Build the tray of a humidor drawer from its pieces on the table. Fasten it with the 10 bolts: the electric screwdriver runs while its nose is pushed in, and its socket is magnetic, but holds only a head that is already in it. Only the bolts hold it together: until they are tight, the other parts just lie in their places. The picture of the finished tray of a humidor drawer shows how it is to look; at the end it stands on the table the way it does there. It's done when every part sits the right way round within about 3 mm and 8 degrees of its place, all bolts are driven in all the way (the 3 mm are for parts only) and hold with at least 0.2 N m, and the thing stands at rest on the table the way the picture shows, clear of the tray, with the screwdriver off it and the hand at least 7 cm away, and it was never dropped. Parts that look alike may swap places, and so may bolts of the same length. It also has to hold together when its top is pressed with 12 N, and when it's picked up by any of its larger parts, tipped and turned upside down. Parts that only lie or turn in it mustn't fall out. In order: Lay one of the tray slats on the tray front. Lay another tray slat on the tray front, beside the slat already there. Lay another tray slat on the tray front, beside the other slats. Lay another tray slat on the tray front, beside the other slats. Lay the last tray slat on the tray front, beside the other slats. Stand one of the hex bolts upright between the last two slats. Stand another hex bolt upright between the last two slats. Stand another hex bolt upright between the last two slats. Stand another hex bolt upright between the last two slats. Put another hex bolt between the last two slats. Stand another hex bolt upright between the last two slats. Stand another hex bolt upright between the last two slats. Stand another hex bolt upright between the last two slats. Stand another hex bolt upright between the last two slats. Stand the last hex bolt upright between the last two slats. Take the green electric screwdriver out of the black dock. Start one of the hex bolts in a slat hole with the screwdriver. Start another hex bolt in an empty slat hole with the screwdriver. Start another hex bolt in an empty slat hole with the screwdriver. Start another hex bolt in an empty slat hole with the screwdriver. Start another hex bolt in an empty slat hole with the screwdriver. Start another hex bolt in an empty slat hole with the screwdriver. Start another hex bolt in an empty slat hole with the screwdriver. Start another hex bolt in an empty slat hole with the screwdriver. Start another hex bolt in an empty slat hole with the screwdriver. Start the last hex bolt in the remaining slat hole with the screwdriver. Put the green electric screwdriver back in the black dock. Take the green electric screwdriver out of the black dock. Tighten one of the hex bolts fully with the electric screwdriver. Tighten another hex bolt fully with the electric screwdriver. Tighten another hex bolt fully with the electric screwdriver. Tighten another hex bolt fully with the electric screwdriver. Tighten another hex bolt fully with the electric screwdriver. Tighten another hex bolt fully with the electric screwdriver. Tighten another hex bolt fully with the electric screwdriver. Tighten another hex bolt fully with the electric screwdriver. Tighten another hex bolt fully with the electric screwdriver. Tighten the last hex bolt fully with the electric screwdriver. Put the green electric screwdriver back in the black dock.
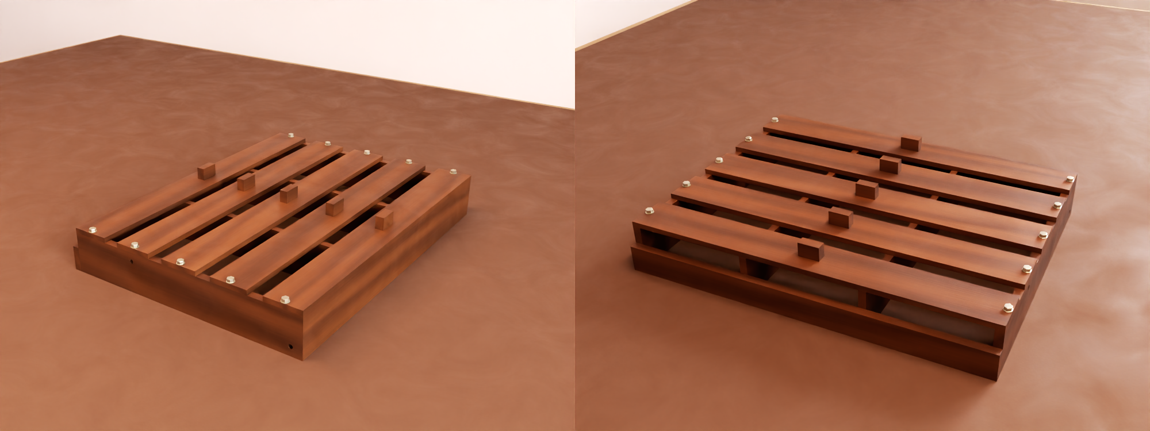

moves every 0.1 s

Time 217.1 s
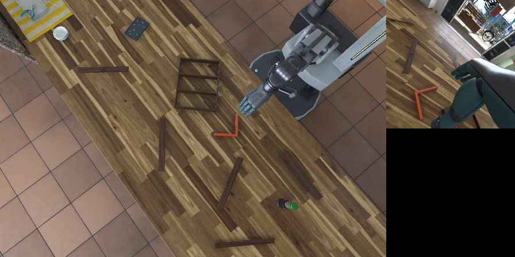C578 R564776336500600500421500438093t515490622i521603619m504605623r487605619l472601598e598741371

R499500500
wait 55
R498497500
R498493500
R499488500
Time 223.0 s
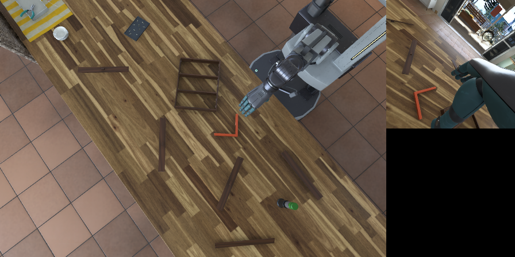C578 R564774336500600500421500438093t515490622i521603619m504605623r487605619l472601598e598739371

R499483501
R499477500e501476501
R499473500e501471501
R499471500e501468501
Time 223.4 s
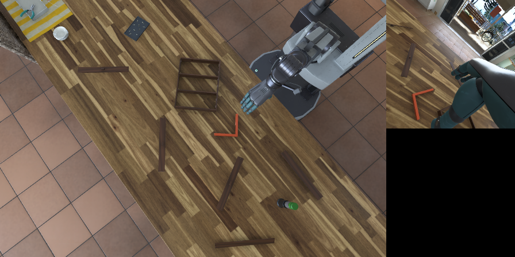C578 R564764336500600500421499438093t515490622i521603619m504605623r487605619l472601598e597730371

R498470500e501466502
R498466500e501463502
R499464500e502460502
R499463500e502458502
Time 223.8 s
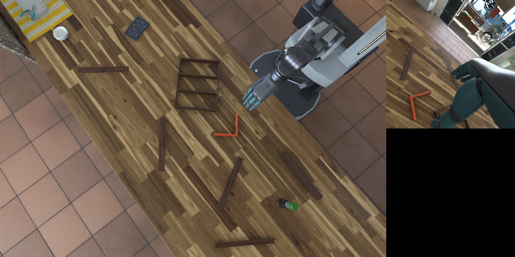C578 R565749336499600500421499438093t515490622i521603619m504605623r487605619l472601598e597716370

R498463500e502458502
R498464500e502458503
R498465500e503458503
R498467500e503460504
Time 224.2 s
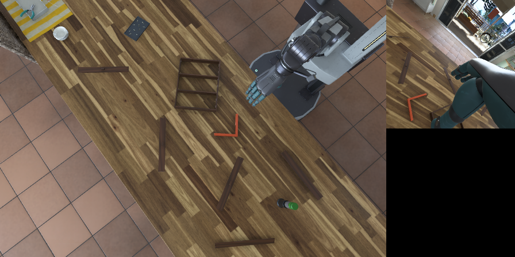C578 R564733336499600500421499438093t515490622i521603619m504605623r487605619l472601598e597701370

R498469500e503462504
R499473500e504465504
R499477500e504468504
R498480500e504472504
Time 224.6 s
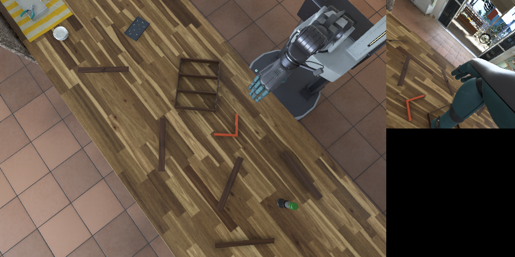C578 R565721336499600500421499438093t515490622i521603619m504605623r487605619l472601598e597689370

R498485500e503477504
R498490500e504482504
Re504488504
R498499499e503492503
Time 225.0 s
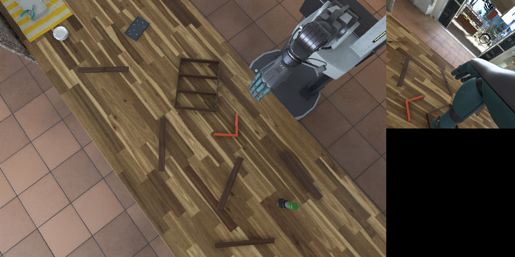C578 R564718336500600500421500438093t515490622i521603619m504605623r487605619l472601598e597684370

Re503493503
Re503493503
Re503496503
hold
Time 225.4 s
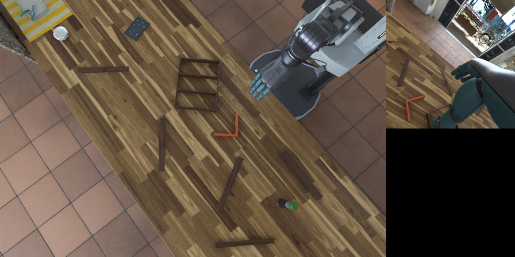C578 R564717336500600500421499438093t515490622i521603619m504605623r487605619l472601598e597683371

hold
hold
hold
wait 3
Ri499500500m500493501r500498501
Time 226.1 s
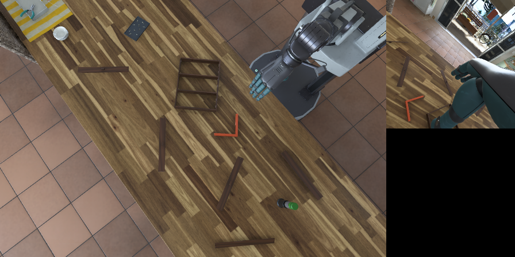C578 R564718336500600500421499438093t515490622i521603619m504605623r487605619l472601598e597683371

Ri497500500m500469498r500479503l501492504
Ri495500500m501450485r500454495l502470507
Rm502446472r503436471l507443493
Ri497500500m502464472r504451461l509443472
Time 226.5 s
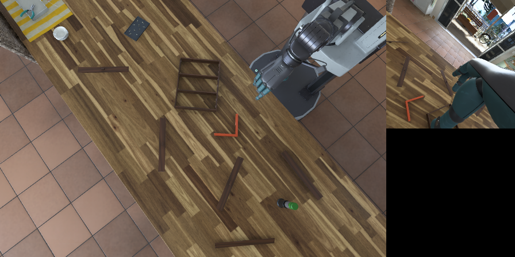C578 R564718336500600500421499438075t515490622i517603619m505555610r488558615l474569605e597683371

Rm501484482r503474465
Rm501494491
Rm500496493
Rm500497494r500499497l502499498
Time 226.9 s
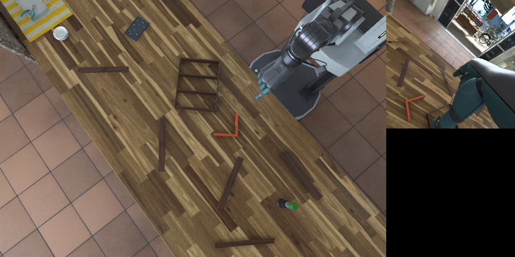C578 R564718336500600500421499438066t515490622i515603619m506538591r491532580l480534576e597683371

Rr500499498l502499497
R498503499t500503500i500497501l502499495
R497507495500499500500t500507500i500494502
R496513490500498500500t500510500i500492502
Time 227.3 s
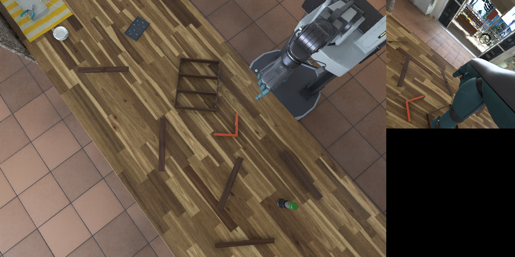C578 R564719335500600500422500438060t515493622i515600620m506536587r491531579l481532571e597684370

R494520485500497500500t500511500i500491502
R493527480500497500500t500509497i500491498
R492534475500496500500t500511490i500491494
R492538472500495500500t500510487i500491489
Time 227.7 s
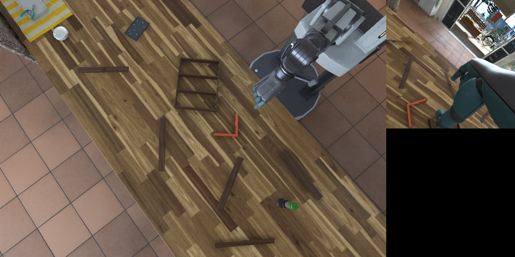C578 R562730327500600500425500434040t515507619i515588619m506536587r491531579l482532571e594693364

R491539471499495500500t501509488i501491486
R491540471499496500500t501509492i501490490
R492540471499496500500t501509495i501490495
R493540471499495500500t501510497i501490499
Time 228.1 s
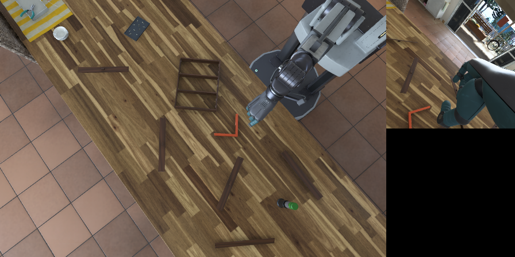C578 R559747315500600500429500429022t516519606i516576606m506536587r491531579l482532570e590707354

R493540472499495500500t500503500i500497499r500500499
R492540472499495500500t501509498i502490496m500499498r500499497l501500498
R492540471499495500500t501517494i503482491m501498496r501499496l502499496
R493540471500495500500t503523489i505477487m501498496r500499496
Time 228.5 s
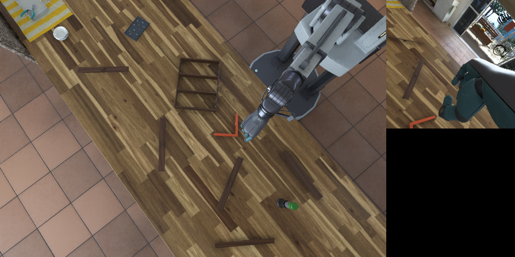C578 R556764302500600500435500424003t517531603i519563602m506535584r491531576l482532568e586721344

R493539472500496500500t502518492i503484492m500498496r500499496l502499496
R492540473499496501500t499488505i497514508m500501503r500501503l500501502
R492542474499495501500m500501503r500501503l500501502
R492542474499495500500t499487504m500503505l500500504
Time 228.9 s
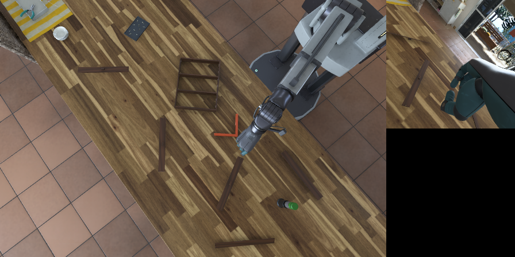C578 R554782291500600500440500420002t518532603i518563604m507534584r492531577l483532568e582735334

R492541473499496500500m500501502l500501503
R492541473499496500500i500501500m499501502
R493541474499496500500t500499500
R492542475499496500500m500501500
